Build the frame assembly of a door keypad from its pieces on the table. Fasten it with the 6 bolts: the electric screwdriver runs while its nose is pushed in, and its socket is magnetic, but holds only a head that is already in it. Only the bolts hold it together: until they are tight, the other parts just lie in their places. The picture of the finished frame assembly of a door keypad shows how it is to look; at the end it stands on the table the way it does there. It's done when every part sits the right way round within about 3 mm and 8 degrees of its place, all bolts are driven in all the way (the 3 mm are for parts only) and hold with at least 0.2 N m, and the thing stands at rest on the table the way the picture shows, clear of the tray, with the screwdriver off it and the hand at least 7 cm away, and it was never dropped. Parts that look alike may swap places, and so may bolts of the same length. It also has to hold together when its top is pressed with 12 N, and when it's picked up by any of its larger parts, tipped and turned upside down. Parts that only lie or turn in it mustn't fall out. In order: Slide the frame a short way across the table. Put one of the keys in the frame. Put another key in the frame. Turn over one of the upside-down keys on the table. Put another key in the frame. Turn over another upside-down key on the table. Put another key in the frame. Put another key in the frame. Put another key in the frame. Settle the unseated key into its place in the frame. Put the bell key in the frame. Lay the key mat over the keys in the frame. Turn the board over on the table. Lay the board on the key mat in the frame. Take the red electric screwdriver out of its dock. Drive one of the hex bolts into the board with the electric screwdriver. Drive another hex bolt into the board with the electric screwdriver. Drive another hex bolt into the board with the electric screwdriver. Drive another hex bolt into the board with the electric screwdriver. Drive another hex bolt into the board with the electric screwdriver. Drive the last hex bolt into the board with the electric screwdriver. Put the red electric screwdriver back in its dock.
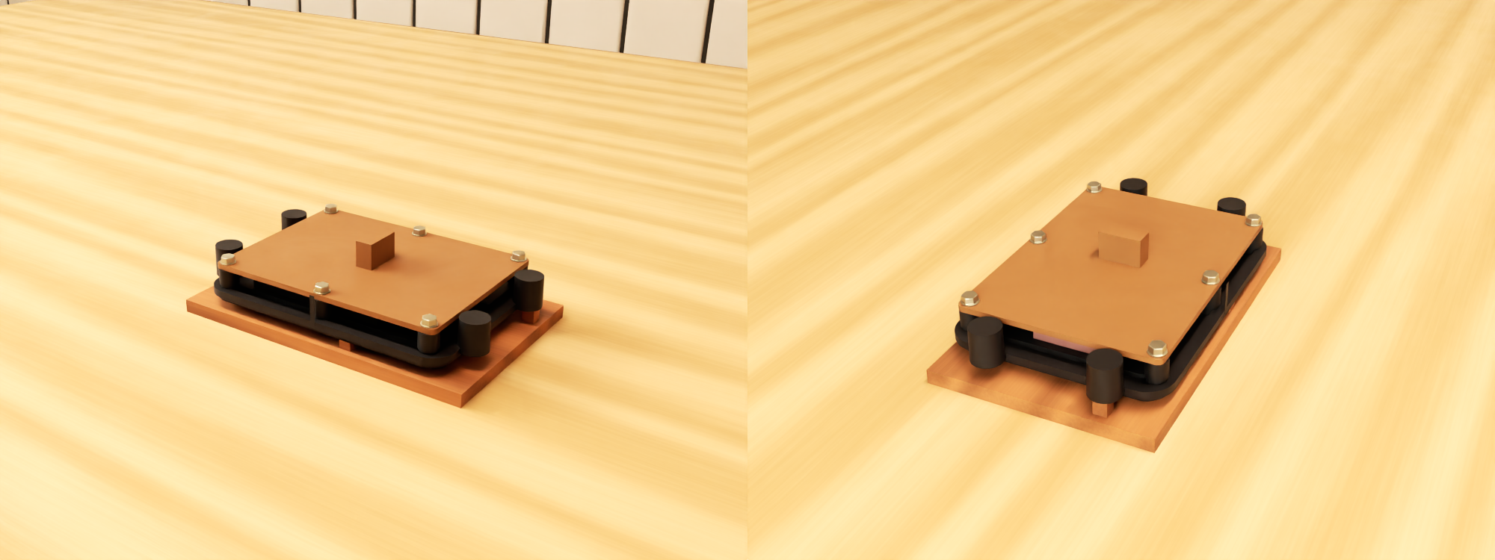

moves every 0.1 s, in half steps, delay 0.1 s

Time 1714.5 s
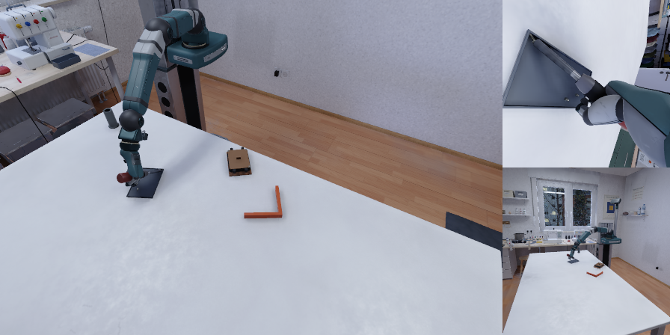C545 R390685413439577481560530426000t535565602i520540565m506540564e419588516

R489504517494512494500
R489504517493512492500m500505496
R489502517493512492500
R489502517494512494500
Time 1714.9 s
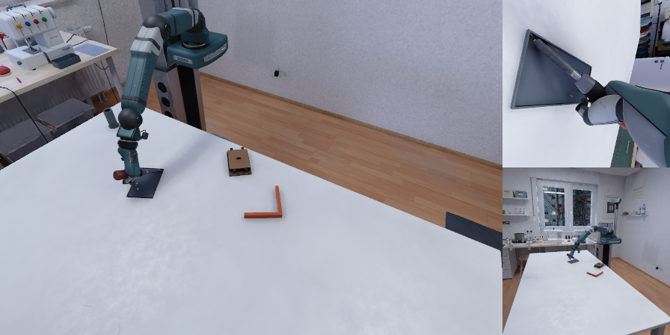C545 R388685416441579484554524419000t535565602i520540565m506540564e418585517

R489504518494512494500
R489502518492512494500
R489502518492510494500
R489502518492510494500
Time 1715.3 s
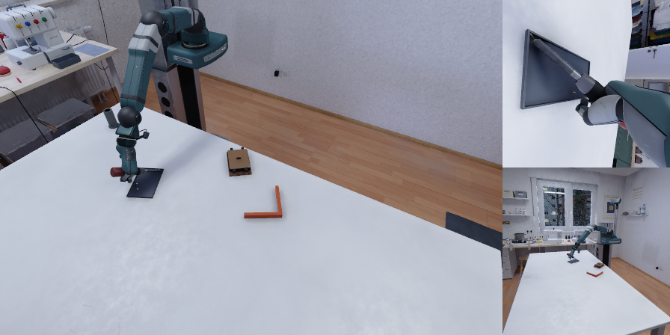C545 R385686419444581485547517414000t535565602i520540564m505540564e416582518

R489502518492510494500
R491502518490510495500
R491500518489510493500
R494500519489510493500
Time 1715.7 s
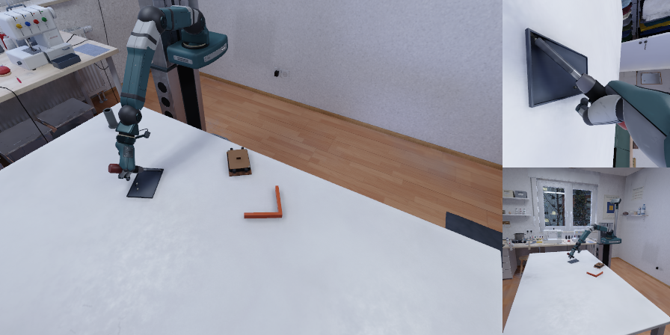C545 R383686422446583484541509409000t535565602i520540564m505540564e415579519

R494502519490510495500
R496502518490508495500
R496500518488508496500
R498500518488508496500
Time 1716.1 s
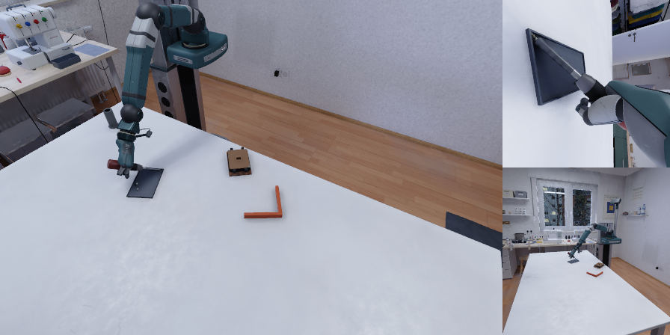C545 R381686426449584482533500406000t535565602i520540565m505540563e414576520

R497502516488506496500
R499502509493504498500
hold
R504496501
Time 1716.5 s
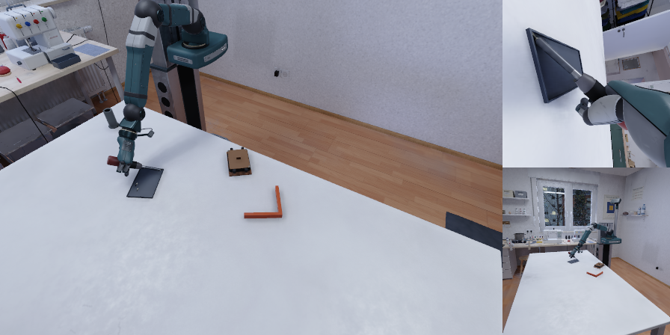C545 R380687429450584479527492404000t535565602i520540565m506540563e413575521

R504494501
R504494501
R504494499498498501500
R504494499
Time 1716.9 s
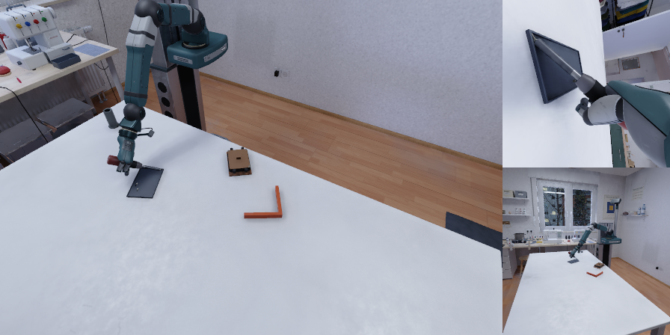C545 R381686429450584478528492404000t535565602i520540565m506540563e413575521

R504494499
R502494499m500506497
R500494500
R498496501
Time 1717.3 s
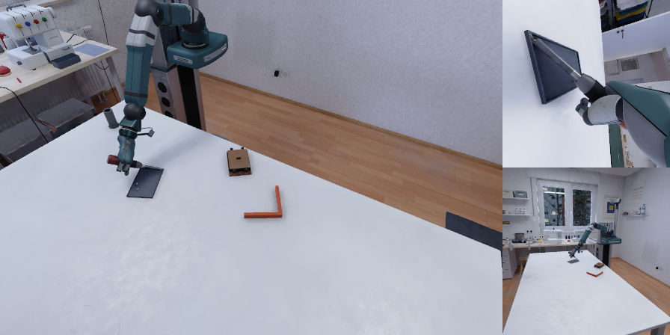C545 R381685428449583478528491404000t535565602i520540565m505540564e413574521

R496494499
R495492498i501509494
R497488497500500500500
R499482498498498501500m500505496
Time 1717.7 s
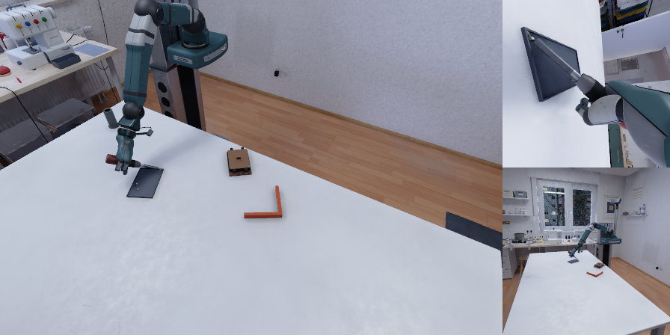C545 R380684428449583478528491404000t535565602i520540565m505540564e412574521

R505476496496496506500
R513472494491490511500
R518472492489486517500
R521470493488484521500
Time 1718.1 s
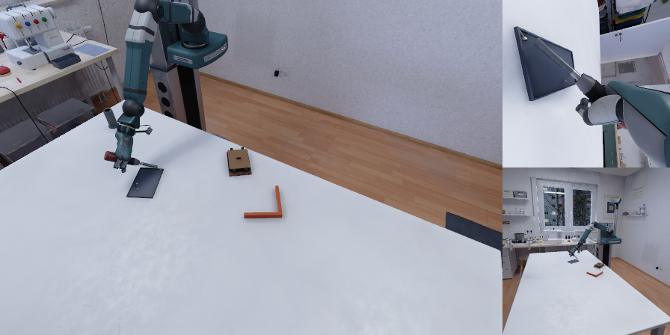C545 R380680427446580473532490406000t535565602i520540565m505540564e413571522

R525468493487484524500
R530468494485484524500
R530470496483484525500
R531470498483486525500
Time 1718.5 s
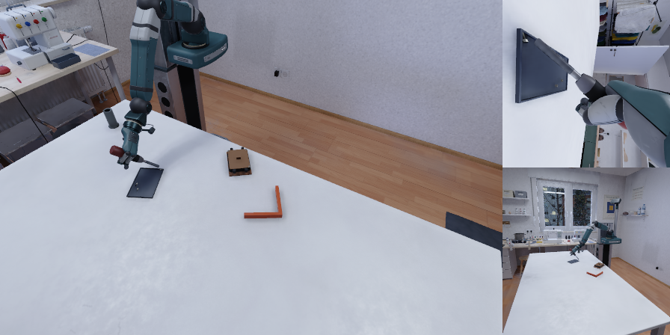C545 R385673425437566459545487412000t535565602i520540565m505540564e416568522

R532468501485486524500
R533468503484486527500
R534472505484488527500
R534476507483488525500
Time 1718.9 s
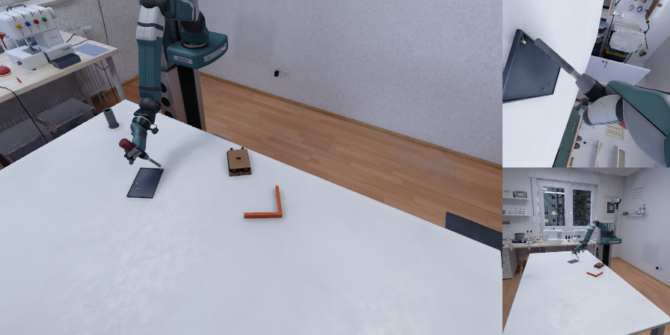C545 R392665424431546444557487419000t535565602i520540565m505540564e420566522

R535476509483490525500
R536478513484490527500
R537480515484490527500
R535484515483492525500
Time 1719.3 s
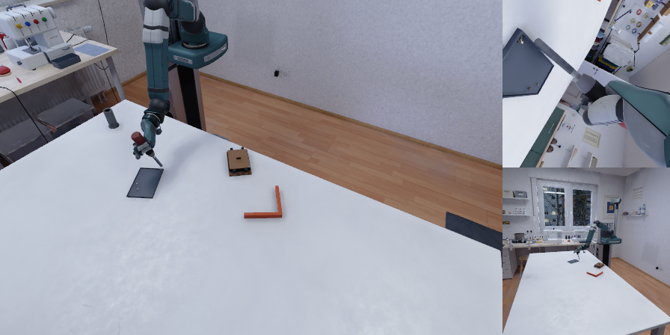C545 R399659426429525434566489425000t535565602i520540565m505540564e423567522

R531486515484494522500
R525488512487496517500i501509493
R518492509491496511500
R508496506496498506500
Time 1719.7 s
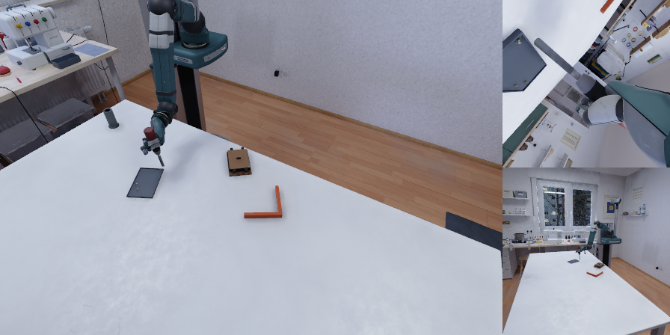C545 R406655429430505429571493430000t535565602i520540565m505540564e426569520

hold
Ri501509494
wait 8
Rm501505496
Ri502509494
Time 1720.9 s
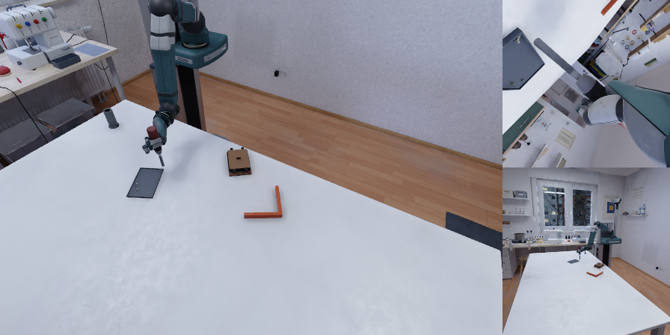C545 R407655430430501428572493431000t535565602i520540564m505540564e427570520

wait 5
Rm500505496
hold
Ri501509494
hold
Rm499506497
hold
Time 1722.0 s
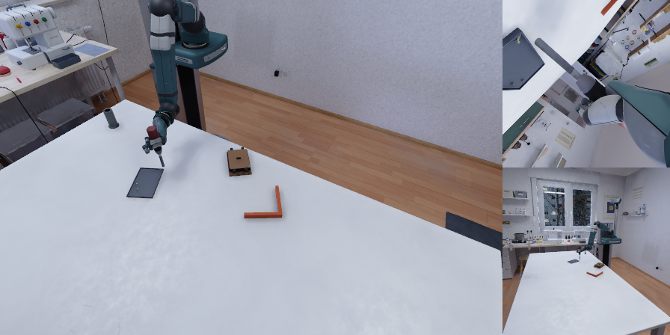C545 R407655430430501428572493430000t535565602i521540564m506540563e427570520

hold
Ri501509494
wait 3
Rm501505496
hold
